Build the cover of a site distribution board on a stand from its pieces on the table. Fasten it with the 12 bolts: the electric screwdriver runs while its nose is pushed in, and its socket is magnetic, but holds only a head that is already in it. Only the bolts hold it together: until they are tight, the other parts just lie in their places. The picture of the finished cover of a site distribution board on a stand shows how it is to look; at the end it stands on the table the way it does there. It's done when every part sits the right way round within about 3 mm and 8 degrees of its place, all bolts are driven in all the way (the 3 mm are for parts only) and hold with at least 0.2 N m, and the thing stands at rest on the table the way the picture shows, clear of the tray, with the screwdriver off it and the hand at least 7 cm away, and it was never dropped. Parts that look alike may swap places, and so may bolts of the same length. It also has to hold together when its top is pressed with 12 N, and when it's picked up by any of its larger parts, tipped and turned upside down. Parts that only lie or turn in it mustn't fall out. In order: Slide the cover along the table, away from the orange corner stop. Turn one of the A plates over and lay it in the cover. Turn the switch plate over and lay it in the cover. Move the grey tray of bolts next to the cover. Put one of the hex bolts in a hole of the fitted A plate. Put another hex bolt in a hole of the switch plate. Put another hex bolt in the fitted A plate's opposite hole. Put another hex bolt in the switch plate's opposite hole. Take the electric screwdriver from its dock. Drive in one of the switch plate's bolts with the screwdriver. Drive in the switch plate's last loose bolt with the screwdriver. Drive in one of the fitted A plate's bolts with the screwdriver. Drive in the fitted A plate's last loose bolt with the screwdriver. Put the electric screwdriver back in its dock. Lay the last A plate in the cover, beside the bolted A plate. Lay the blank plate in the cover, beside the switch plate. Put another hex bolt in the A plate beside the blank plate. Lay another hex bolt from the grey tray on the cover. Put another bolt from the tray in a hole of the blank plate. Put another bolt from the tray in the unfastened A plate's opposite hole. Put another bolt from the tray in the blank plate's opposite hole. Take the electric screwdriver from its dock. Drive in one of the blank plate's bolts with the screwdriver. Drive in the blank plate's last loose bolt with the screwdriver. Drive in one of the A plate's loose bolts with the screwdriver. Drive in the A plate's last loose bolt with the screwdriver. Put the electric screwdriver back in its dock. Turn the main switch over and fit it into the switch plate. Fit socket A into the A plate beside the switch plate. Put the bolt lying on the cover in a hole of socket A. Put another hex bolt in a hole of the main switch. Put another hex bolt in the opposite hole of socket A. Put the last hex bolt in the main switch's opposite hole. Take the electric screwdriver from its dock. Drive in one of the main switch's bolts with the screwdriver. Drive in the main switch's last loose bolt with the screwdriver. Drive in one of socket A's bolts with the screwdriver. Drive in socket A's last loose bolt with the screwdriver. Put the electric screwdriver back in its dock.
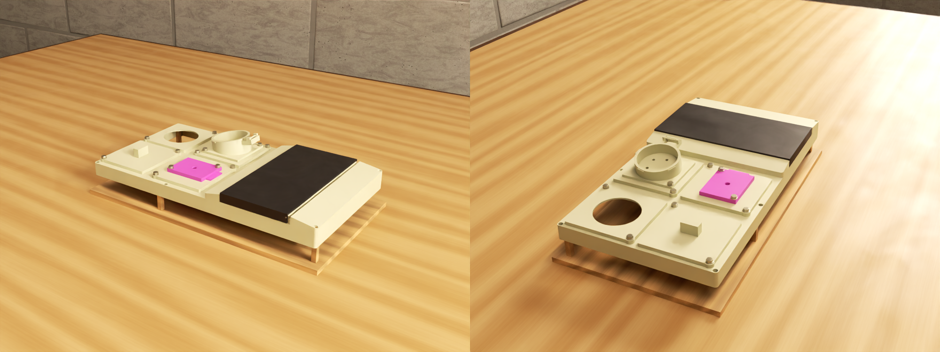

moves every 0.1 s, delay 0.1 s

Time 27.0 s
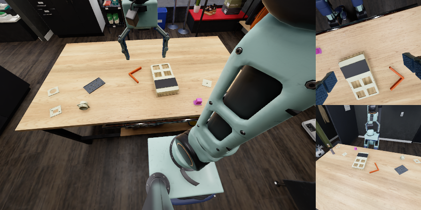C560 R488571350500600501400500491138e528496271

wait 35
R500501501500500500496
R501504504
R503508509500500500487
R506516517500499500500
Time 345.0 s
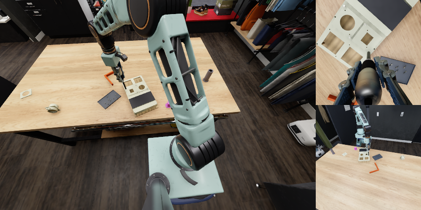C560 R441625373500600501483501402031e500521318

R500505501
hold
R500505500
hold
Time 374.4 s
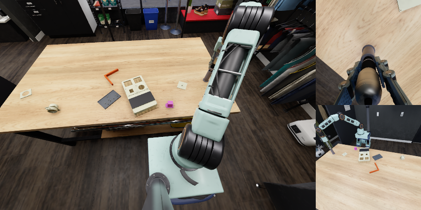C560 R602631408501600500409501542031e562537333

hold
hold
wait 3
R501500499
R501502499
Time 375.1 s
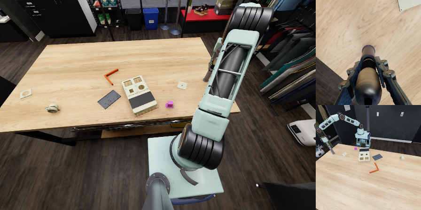C560 R602632408501600500409501542031e562537334

R501503500
R500504500
R500504500
R500504500
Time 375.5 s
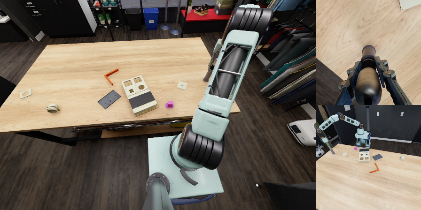C560 R602634408501600500409501542031e562537334

R500503501
R500503501
R500499500
hold
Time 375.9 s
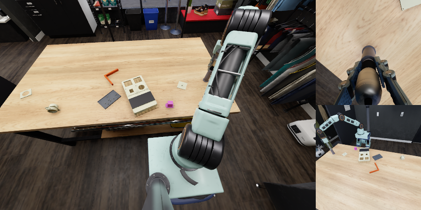C560 R602635408501600499409501542031e562538334

hold
hold
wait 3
R500500500500500500530
hold
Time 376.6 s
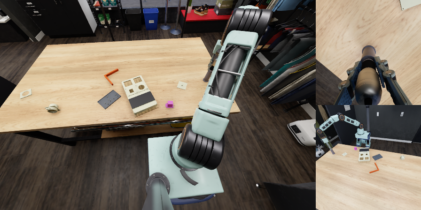C560 R602635408501600500409501542031e562538334

R500500500
hold
hold
hold
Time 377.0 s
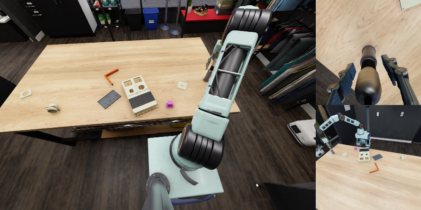C560 R602635408501600500409501542062e562538334

R500500500
R500495500
R501488500500501500507
R501479500
R500472499500500500512
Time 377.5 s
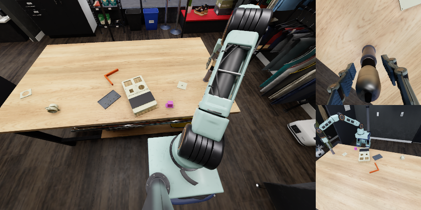C560 R602633408501600500409501542062e562537334

R500468499
R500468499500500500516
R500468500
R501470500500500501503
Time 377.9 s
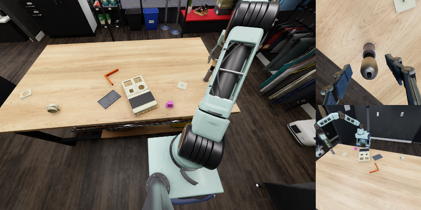C560 R603620408501600500409501542077e561533331

R500476500
R499483500
R499491500
hold
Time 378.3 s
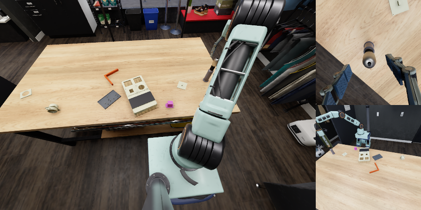C560 R602609408501600500409501542080e561532330

hold
R500500500
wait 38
R500499500
R499497500
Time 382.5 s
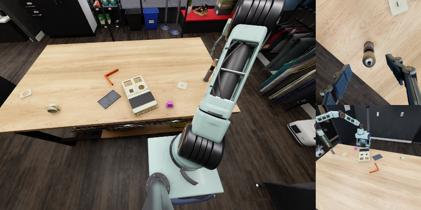C560 R602608408501600500409501542080e561532330

R496494499500499500500
R489493497500498499500
R479496495500496500500
R467501491500494500500
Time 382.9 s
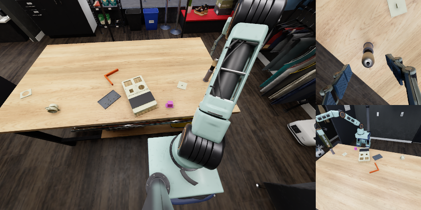C560 R600606407501600500409501541080e560530329

R460505488500493500500
R456507487500492500500
R456509487499491500505
R456509487499492500500
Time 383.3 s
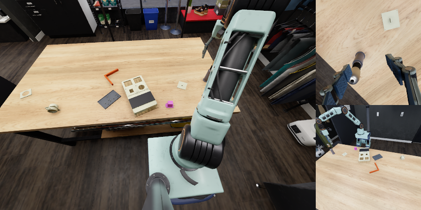C560 R584608403501600501405501531080e551520322

R454508487500492500500
R454507486500492500497
R455508486499492501500
R454509487499492501500
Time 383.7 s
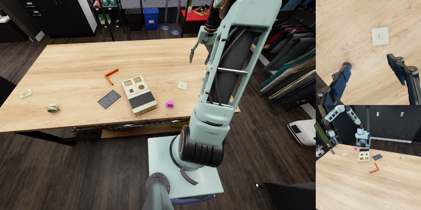C560 R564611397502600501402502519085e542512316

R455509488500492501500
R455509488500491500500
R456510487500491500500
R456510488500492501500
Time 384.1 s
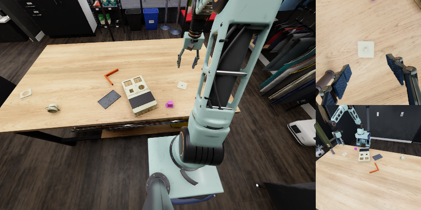C560 R544616391501600501400501506082e536509311

R456509488499492501505
R456508489499492500500
R455508489500492500503
R455509488500492501500
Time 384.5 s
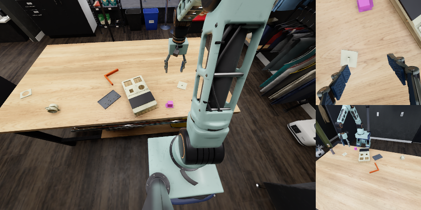C560 R527619386501600500400501495087e530507308

R454509488500492501500
R456510489500492500500
R456510489500492500500
R456510489500492501500
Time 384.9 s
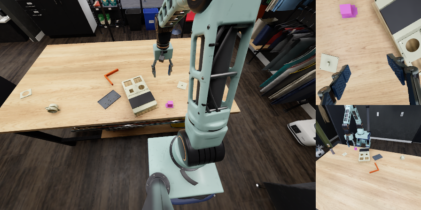C560 R505624380501600501402501482085e524507307

R456509488500491501500
R456508487500492500500
R455507487500492500500
R455509487500492501500
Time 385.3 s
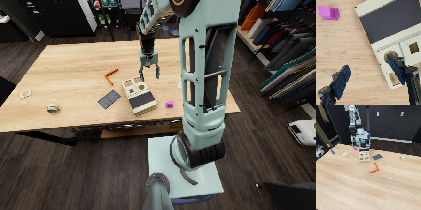C560 R486628375501600501405501470085e517509308

R455509487500492501500
R455508487500492501500
R453508486500491500500
R453508487500491500500
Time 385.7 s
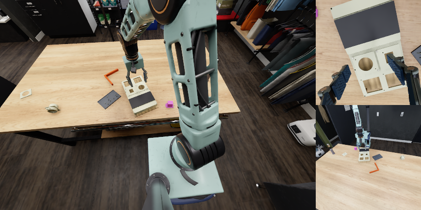C560 R468631370501600501409501460085e509512310

R456508488500492501500
R460509488500493501500
R466508489500494501500
R476505493500495501500
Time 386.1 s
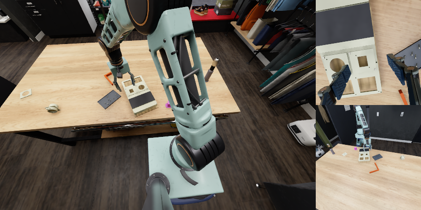C560 R449635364501600501414501448085e500517312

R487503497
hold
hold
R500499500
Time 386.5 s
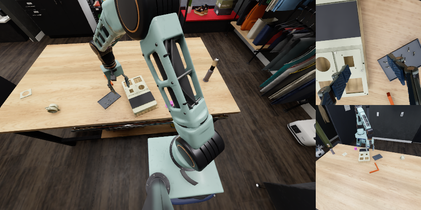C560 R440637361500600500418500443085e496519313

hold
hold
hold
B500502500
B500504500
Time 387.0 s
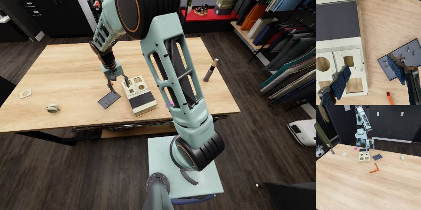C560 R440637361500600501417500443085e496519313

B500507500
B500509500
B500511500
B500512500
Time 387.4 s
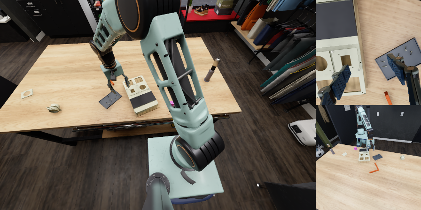C560 R439637361500600501417500444085e496519313

B500514500
B500516500
B500519500
B500520500
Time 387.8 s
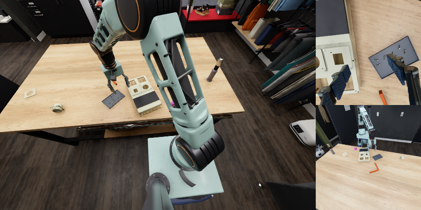C560 R439637361500600501417500444085e496519313

B500522500
B500523500
B500526500
B500527500
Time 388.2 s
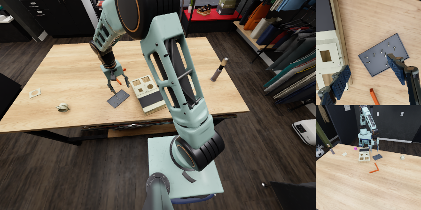C560 R439637361500600501417500444085e495519313

B500528500
B500530500
B500532500
B500533500
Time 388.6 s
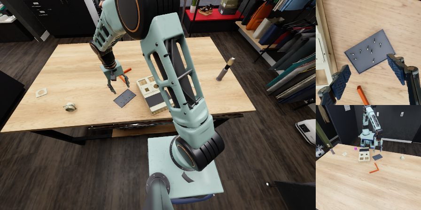C560 R439637361500600501417500443085e496519313

B500533500
B500534500
B500535500
B500537499
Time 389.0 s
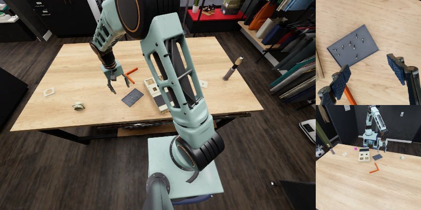C560 R440637361500600501417500444085e496519313

B500538499
B500539500
B500539500
B499539500
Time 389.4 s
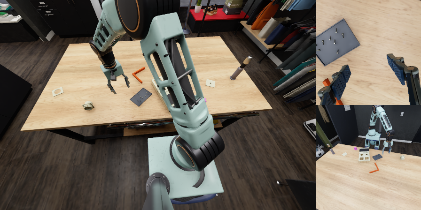C560 R439637361500600501417500444085e494519313

B499539500
B500539500
B500540500
B500540500
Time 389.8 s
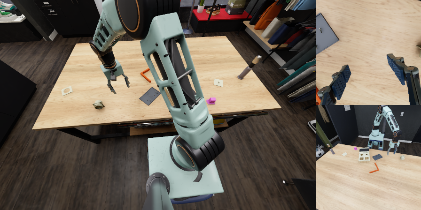C560 R440637361500600501417500444085e494519313

B500540500
B500541500
B500540500
B500540500
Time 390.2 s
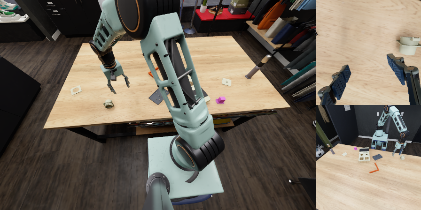C560 R440637361500600501417500444085e496519313

B500539500
B500538500
R501500500 B500538500
B500537500
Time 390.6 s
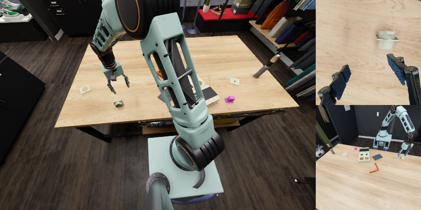C560 R439637361500600501417500444085e496519313

B500535500
B500535500
B500534500
B500533500
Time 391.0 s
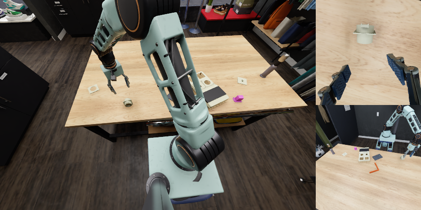C560 R440637361500600501417500444085e494519313

B500531499
B500530499
B500529500
B500528500
